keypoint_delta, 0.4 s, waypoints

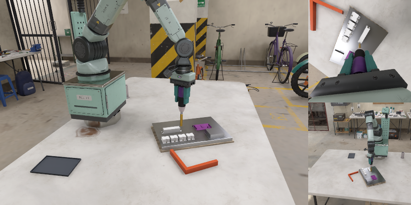R 112 339 865, -1 100 -1, -78 0 62, 33. Camera 1271, -1 37 93, 100 2 0

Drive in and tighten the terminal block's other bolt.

R500499501477500524522500476
